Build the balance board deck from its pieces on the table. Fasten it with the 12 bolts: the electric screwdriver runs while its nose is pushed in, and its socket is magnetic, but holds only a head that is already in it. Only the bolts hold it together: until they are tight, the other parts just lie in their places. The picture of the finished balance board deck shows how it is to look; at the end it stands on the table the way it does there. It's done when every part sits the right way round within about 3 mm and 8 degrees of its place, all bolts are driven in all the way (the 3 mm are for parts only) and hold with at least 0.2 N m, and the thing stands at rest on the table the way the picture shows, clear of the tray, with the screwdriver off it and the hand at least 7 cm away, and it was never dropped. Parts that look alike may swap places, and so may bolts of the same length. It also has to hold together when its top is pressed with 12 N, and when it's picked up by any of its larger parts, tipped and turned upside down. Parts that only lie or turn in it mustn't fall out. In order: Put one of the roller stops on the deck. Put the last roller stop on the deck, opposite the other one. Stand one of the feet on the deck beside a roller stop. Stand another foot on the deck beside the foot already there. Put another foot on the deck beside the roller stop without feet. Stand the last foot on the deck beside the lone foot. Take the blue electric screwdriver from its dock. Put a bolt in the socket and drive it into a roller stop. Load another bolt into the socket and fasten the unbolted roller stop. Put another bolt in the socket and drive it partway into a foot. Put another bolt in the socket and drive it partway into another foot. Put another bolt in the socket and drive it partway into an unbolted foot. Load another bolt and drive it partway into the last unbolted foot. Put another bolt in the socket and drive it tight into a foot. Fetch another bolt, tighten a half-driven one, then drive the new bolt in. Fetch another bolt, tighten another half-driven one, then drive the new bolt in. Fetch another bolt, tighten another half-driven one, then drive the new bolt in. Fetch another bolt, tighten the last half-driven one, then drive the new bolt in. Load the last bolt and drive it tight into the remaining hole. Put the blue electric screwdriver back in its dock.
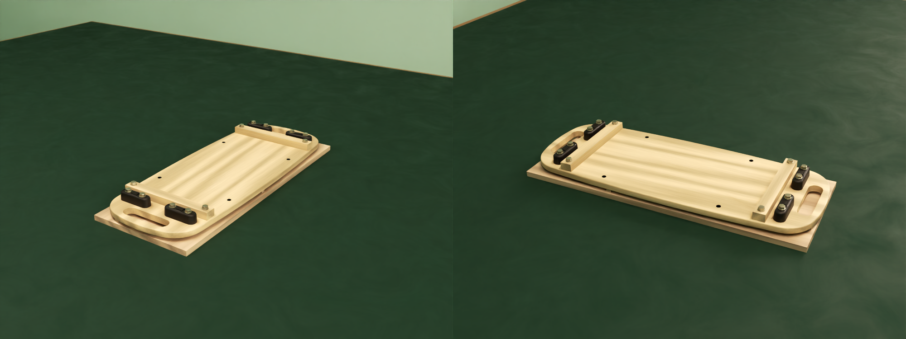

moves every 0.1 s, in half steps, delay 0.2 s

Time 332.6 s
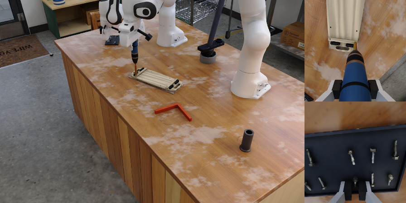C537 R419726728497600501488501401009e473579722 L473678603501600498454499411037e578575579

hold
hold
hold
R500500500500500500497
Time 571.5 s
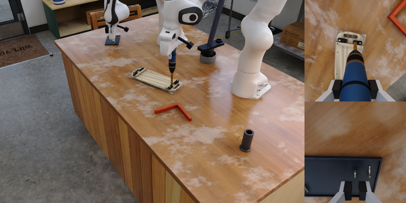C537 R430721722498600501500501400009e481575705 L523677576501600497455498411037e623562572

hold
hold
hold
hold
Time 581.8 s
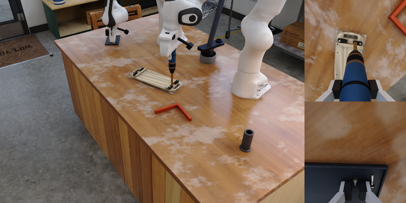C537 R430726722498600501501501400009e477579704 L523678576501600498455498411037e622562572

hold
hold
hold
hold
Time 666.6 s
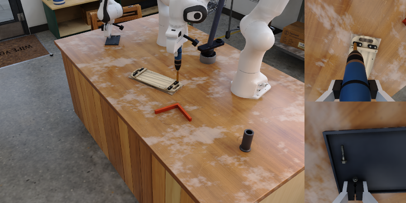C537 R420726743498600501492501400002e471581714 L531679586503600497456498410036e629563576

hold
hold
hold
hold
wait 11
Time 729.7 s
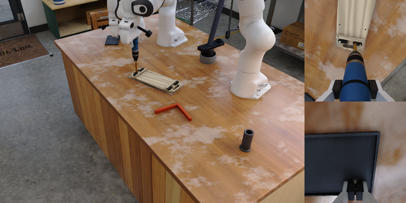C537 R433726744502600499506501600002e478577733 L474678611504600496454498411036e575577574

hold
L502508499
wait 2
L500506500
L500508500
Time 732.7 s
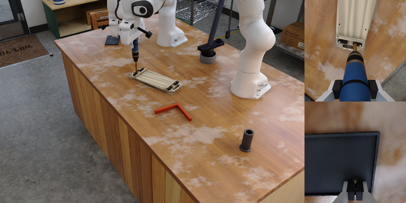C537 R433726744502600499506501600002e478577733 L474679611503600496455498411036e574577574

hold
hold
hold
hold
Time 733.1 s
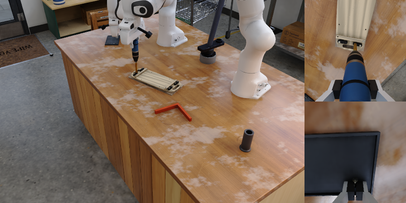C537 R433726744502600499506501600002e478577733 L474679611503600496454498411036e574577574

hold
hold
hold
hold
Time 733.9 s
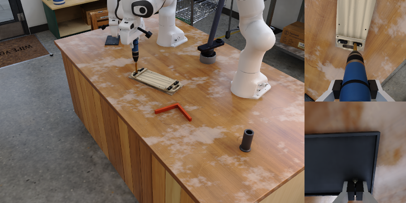C537 R433726744502600499506501600002e478577733 L474679611503600496454498411036e574577574

L503500518488500501500
L501502529483500500500
L502504533478500501500
L502506538477500502500
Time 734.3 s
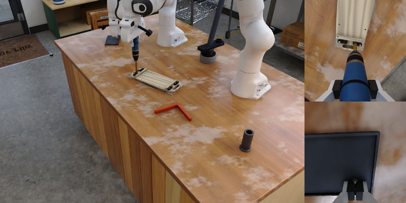C537 R433726744502600499507501600002e478577733 L474678614503599489455491411036e574577576

L503508539477502502500
L502508538477502499500
L502510538478502501500
L502510538477500502500
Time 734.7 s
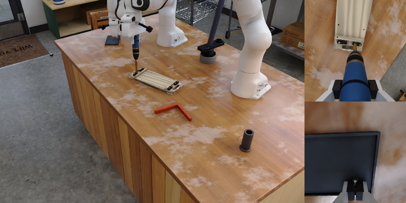C537 R433726744502600499506501600002e478576733 L474680621502595470455475415036e571581582

L502512538477500502500
L501512536478500501500
L502510533478502501500
L502506528483502500500
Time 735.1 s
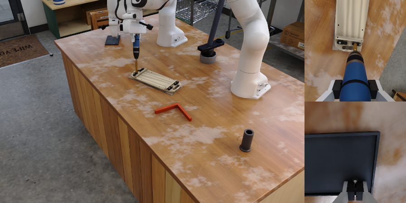C537 R433726744502600499506501600002e478576733 L474682629502588453455459420036e566587590

L501500519488500501500
L497498510491500501500
L497496507
L499492498
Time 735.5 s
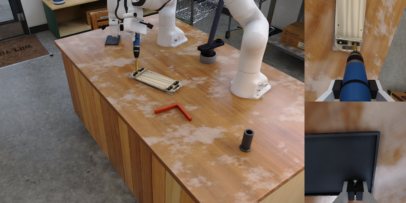C537 R433726744502600499506501600002e478576733 L474683634501583444455450426036e564592597

L497482490506500501500
L497472475517500500500
L495466455529498499500
L493464434538498498500
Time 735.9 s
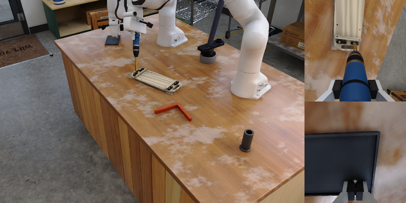C537 R433726744502600499506501600002e478576733 L474681633501584445455451425036e564592597

L491468425543500499500
L490476424545500498500
L491484428540498498500
L492492437536498499500
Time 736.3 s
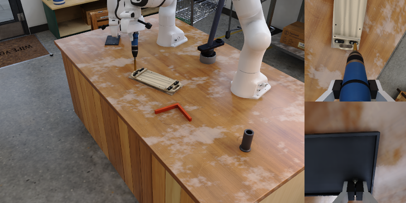C537 R433726744503600499506501600002e478577733 L473675619502596471454475415036e571581584

R500500500 L492498451527500500500
L495502472514500500500
L497502490506500498500
L499502498
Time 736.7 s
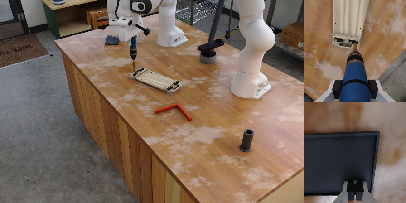C537 R433726744502600499506501600002e478577733 L471674607503600494454496411036e575577574

hold
hold
hold
hold
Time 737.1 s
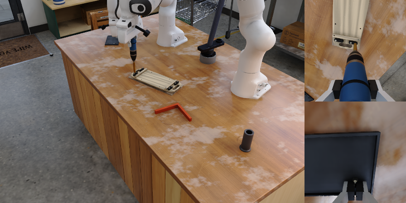C537 R433726744502600499506501600002e478577733 L471675607504600496454498411036e575577574

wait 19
L500500500
L499502498
L499506498
L497506500
L500506500
L500504500
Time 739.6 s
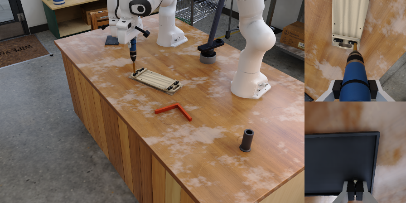C537 R433726744502600499506501600002e478577733 L471676607504600496454498411036e574577573

L500506500
L500508500
L500508500
L500508500
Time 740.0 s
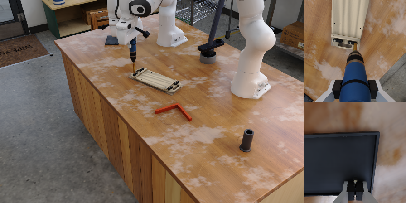C537 R433726744502600499506501600002e478577733 L471677607504600496454498411036e574578573

hold
L500508500
hold
L500506500
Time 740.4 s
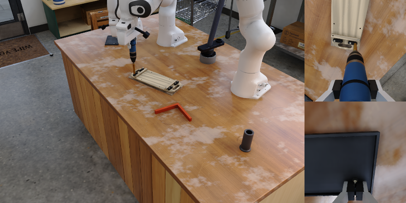C537 R433726744502600499506501600002e478577733 L471678607504600496454498411036e573578573

hold
L502506499
hold
hold
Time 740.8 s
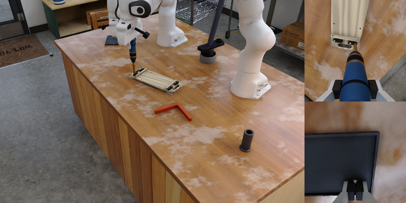C537 R433726744502600499506501600002e478577733 L470678607504600496454498411036e573578573

L500506500
hold
L502508499
hold
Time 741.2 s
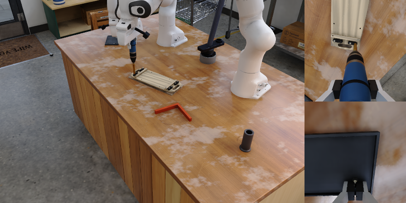C537 R433726744502600499506501600002e478577733 L470678607504600496454498411036e573578573

hold
L500506500
hold
hold
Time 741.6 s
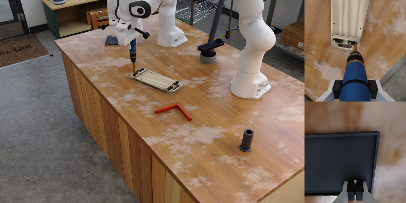C537 R433726744502600499506501600002e478577733 L471678607504600496454498411036e573578573

hold
L502508499
hold
hold
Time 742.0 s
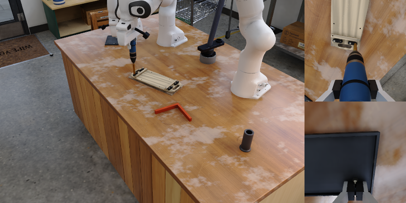C537 R433726744502600499506501600002e478577733 L470678607504600496454498411036e573578573

hold
L500508500
hold
hold
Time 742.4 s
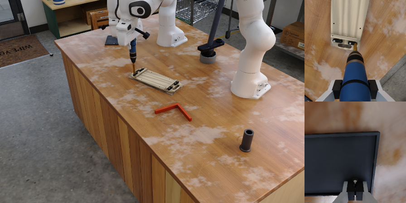C537 R433726744502600499506501600002e478577733 L470678607504600496454498411036e573578573

hold
hold
hold
hold
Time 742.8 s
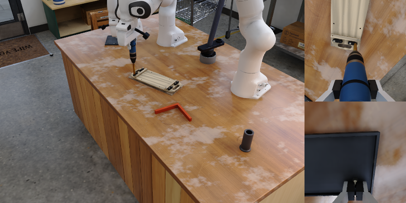C537 R433726744502600499506501600002e478577733 L470679607504600496454498411036e573578573

hold
hold
L502508499
hold
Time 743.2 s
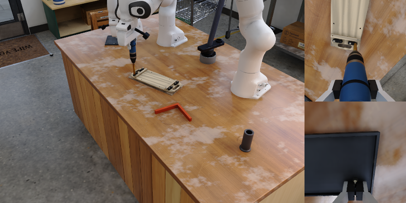C537 R433726744502600499506501600002e478577733 L470679607504600496454498411036e573578573

hold
L502508499
hold
hold
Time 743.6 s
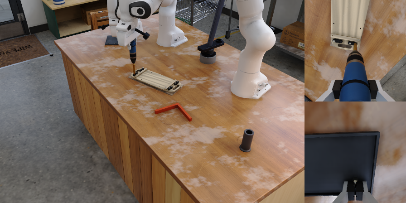C537 R433726744502600499506501600002e478577733 L470679607504600496454498411036e573578573

hold
hold
hold
hold
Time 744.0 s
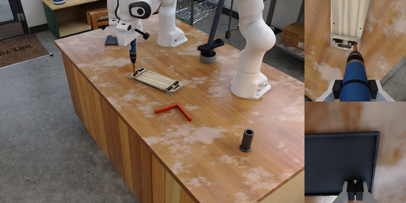C537 R433726744502600499506501600002e478577733 L470679607504600496454498411036e573578573

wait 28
L500504500
L501502502
L502500506496500501500
L501500512491500501500
R500494500 L501502522486500500500
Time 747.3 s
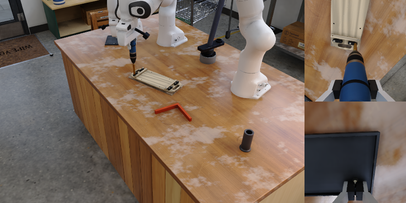C537 R433726744502600499506501600002e478577733 L470679607504600496454498411036e573578573

R500488500 L500502532478500501500
R499478498500502500500 L502506538475500503500
R499470496500506500500 L504506537475502503500
R501462487500516500500 L503508535477502502500
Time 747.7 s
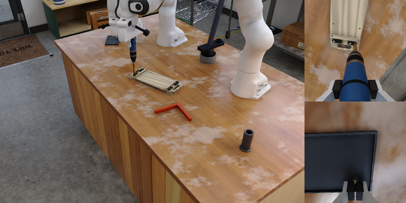C537 R433724744502600499507501600002e479576733 L471679612504598482455486412036e571580577

R502462479500528500500 L501508536476500500500
R501468467501544502500 L499508537476500500500
R503474459502558503500 L502510538477502502500
R502478452502566503500 L502510538477502502500
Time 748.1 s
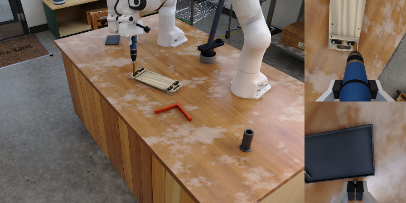C537 R433716741501600499523501597002e487571730 L471680620503593464455469416036e568584584

R501478450502568503500 L502512538477500502500
R503480449502568503500 L502510530478500501500
R503480449502568503500 L501504522484500502500
R504480450502566503500 L499498513490500500500
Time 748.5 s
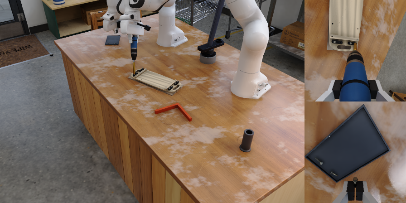C537 R434712730499600501567500574002e493568724 L471683627502585448455454423036e564590592

R504480450502566503500 L499496508494500499500
R504480450504568502500 L500494507
R503480449503570500500 L500486503
R502480447504570499500 L497472495501496502500
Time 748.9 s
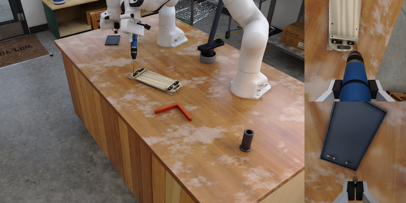C537 R435707719498600505595501531002e500565721 L471683630502582443455449426036e562594597

R504480443507570500500 L494462485506488501500
R504482440509568499500 L489452471513476501500
R505482438510568497500 L480446455518464502500
R506484437511570492500 L471440442523452505500
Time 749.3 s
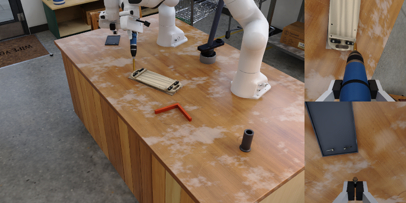C537 R436703707501599510597501478002e504564719 L470677628505584445460451422036e563592596

R505484435511570492500 L466438436529444509500
R507484434510568490500 L461436435531440512500
R506484432509568489500 L453434438530438515500
R506486432507568485500 L445436443527440518500
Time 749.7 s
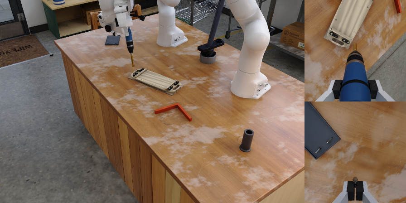C537 R437700693513598515573501431002e505564716 L464665615517593467495467406036e564589587

R505488430506568484500 L441438448525444521500
R507490424505568479500 L447450459519452521500
R509494415504566475500 L452466468514462517500
R507500407502562469500 L467488482508476511500
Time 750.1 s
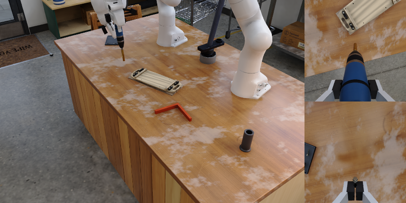C537 R439697678530595510529501404002e501566711 L453652603512599493540489409036e564586579

R507504399498560462500 L482506488505488507500
R508506397491558460500 L490512497502496503500
R506504395488558459500 L497510500
R505504393483554458500 L500504500
